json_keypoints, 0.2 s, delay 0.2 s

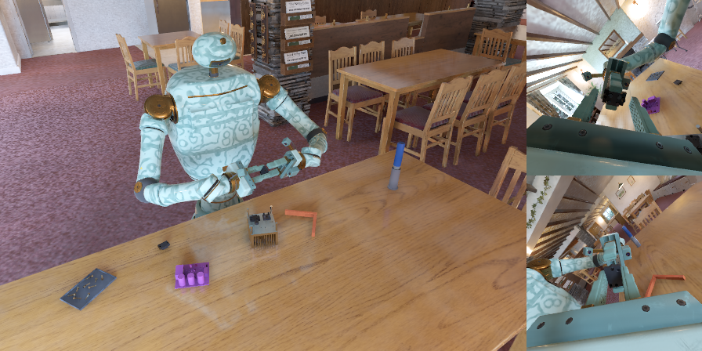R 473 -10 291, -13 99 -9, 85 7 -52, 25. L 470 8 288, 12 -99 8, -51 -13 -85, 56. Base. Camera 1410 -540 930, -74 42 -52, 50 86 -2
{"right": {"points": [489.2, -128.3, 302.4, 454.3, -11.4, 302.7, 492.5, -8.4, 279.6]}, "left": {"points": [455.7, 127.2, 279.4, 451.0, 3.6, 256.2, 489.6, 13.3, 320.8]}, "base": [0.0, 0.0, 0.000]}

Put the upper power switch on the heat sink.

{"right": {"points": [489.2, -128.3, 302.4, 457.7, -11.0, 300.7, 489.1, -8.6, 281.7]}, "left": {"points": [456.1, 125.2, 280.0, 451.5, 1.6, 256.8, 490.1, 11.3, 321.3]}, "base": [0.0, -0.2, 0.000]}
